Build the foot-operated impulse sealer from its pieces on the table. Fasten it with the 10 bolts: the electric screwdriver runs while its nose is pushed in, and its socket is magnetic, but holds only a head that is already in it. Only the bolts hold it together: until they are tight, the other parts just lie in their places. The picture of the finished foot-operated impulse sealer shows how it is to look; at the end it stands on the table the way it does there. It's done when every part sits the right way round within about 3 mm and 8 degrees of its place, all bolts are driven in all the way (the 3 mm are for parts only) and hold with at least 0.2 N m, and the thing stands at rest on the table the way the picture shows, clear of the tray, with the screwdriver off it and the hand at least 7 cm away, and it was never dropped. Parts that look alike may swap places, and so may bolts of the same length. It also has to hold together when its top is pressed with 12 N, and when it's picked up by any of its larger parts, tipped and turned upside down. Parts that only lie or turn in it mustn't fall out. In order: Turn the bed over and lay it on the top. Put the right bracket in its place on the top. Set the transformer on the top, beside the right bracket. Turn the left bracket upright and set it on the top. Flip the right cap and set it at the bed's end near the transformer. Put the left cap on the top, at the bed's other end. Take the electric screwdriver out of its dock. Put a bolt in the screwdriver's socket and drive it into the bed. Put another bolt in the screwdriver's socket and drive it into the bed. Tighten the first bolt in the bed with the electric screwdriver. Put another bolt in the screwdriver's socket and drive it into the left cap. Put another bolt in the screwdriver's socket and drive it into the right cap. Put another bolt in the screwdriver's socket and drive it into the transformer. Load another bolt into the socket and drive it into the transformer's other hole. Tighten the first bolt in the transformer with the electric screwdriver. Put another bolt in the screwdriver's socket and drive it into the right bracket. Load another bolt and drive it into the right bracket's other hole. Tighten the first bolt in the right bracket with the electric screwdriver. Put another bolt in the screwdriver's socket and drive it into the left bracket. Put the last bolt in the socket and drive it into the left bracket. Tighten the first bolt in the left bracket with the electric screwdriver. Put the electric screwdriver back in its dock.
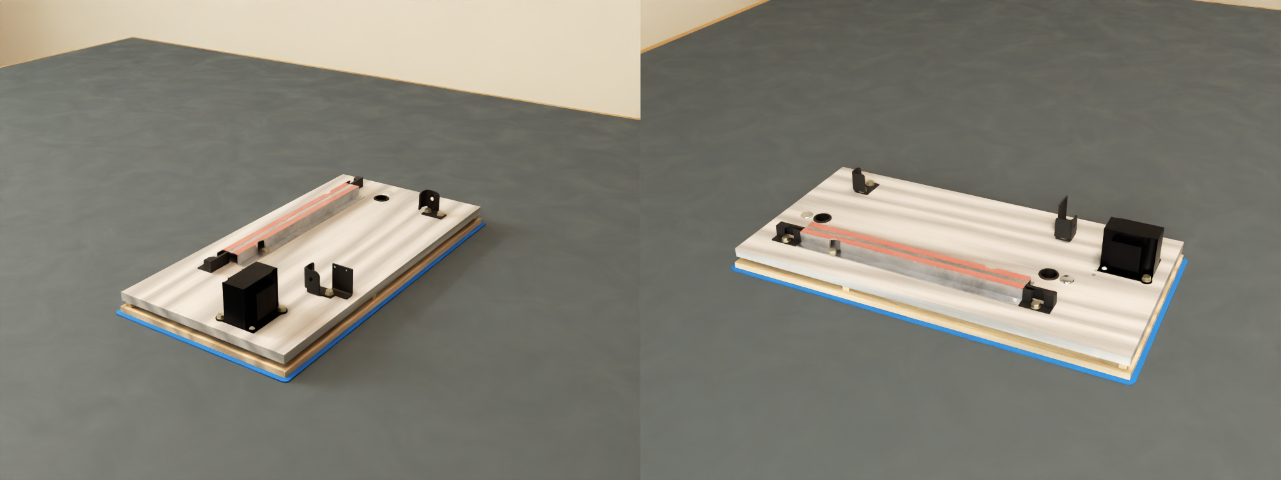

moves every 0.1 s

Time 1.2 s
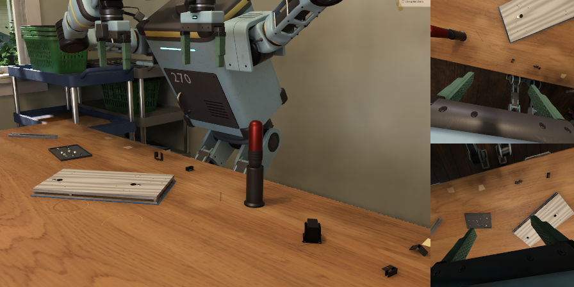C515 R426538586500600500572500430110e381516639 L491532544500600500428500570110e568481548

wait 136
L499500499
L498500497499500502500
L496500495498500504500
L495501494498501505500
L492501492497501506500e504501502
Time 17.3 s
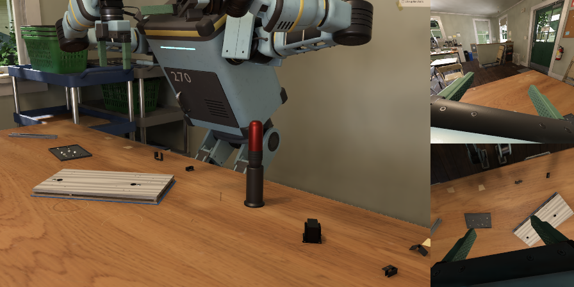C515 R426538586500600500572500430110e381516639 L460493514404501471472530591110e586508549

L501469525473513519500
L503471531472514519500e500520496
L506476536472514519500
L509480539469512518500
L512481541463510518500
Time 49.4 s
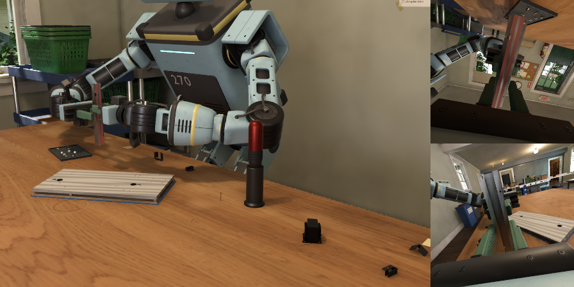C515 R413572581572500430430499428029e368570696 L413565580429500570430500429027e530569537

hold
L499500501
hold
hold
Le500505503
hold
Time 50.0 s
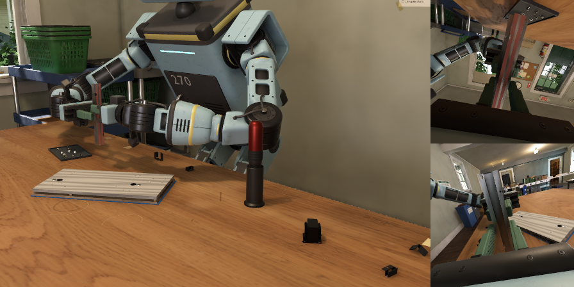C515 R413572581572500430430499428029e368570696 L413566581429500570430500429027e529570538

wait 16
L500500501500500500473
hold
hold
hold
hold
hold
hold
hold
hold
hold
hold
hold
hold
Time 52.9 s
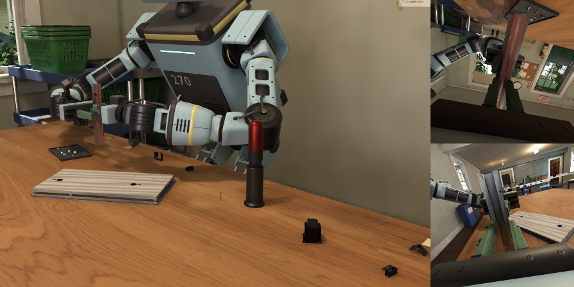C515 R413572581572500430430499428029e368570696 L413566581429500570430500429016e529570538

R500500500500500499514
R500500500500500499507
hold
hold
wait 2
R499500501
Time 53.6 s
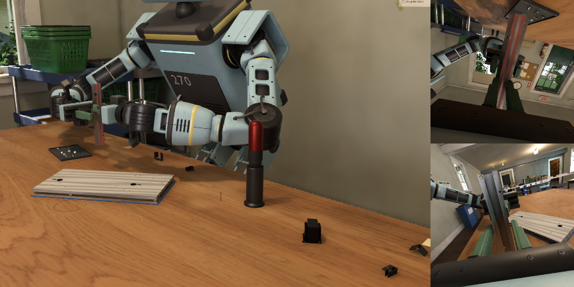C515 R413572581572500430430500428036e369571696 L413566581429500570430500429016e529570538

R495500504
R490500509
R482500518500500501500
R476500526501500503503
R474496531506500510500e487470529 L500499500
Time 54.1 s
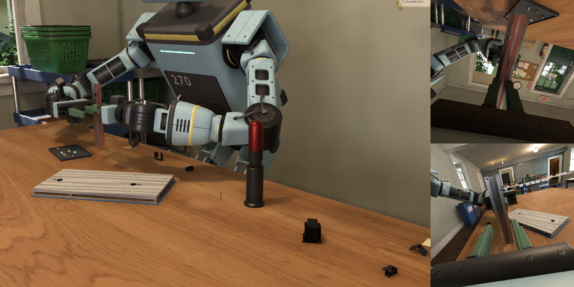C515 R404572590572504430430499428039e368568704 L413566581429500570430500429016e529570538

R477492533511499517495 L500500499500500499500
R481489533514498522500 L500502492498500494500
R484489533515498524500 L501505483495499488500
R484488533516498524500 L501506472491499482500
R484488534516497524500 L502507465489498476500
